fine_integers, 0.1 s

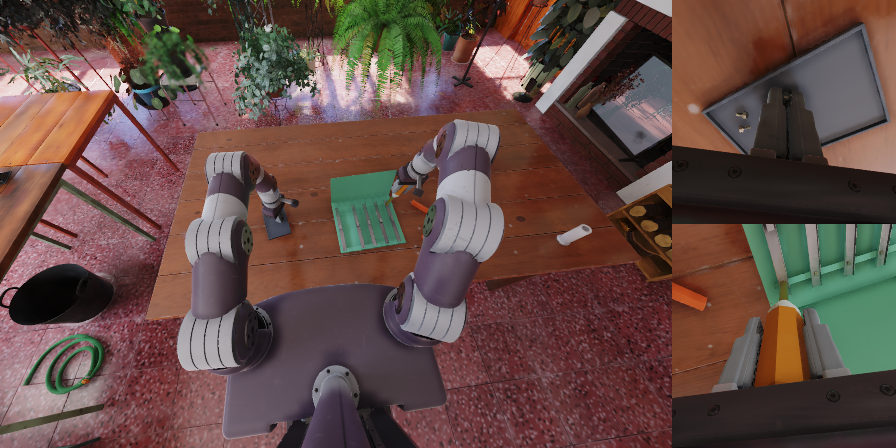R 531 -322 899, 18 17 -97, -1 99 17, 35. L 530 171 777, 0 0 -100, -89 45 0, 6. Base. Camera 10 -9 1594, 49 -6 -87, -12 -99 0
53079,-32226,89925,131,29530,2529,3513,53025,17092,77656,16461,-26754,-51,604,0,0,0

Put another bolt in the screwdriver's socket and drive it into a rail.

52345,-33082,89595,124,29013,3289,2518,52911,16916,77654,16440,-26727,-3,0,-6,10,-1
